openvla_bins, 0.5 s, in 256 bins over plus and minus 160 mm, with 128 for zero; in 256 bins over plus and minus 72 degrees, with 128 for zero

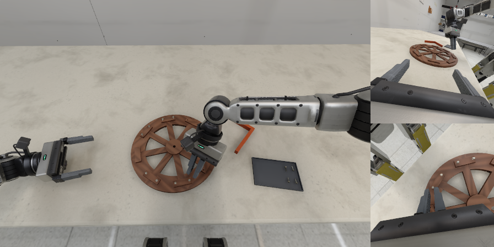R 24 144 500, -27 85 45, -84 -44 33, 11. L -308 97 529, 96 -15 25, 27 77 -58, 109. Base. Head 0 53. Camera 546, 0 -60 -80

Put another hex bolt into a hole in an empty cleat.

187 135 120 160 131 118 26 128 128 128 128 128 128 252 128 128 128 128 128
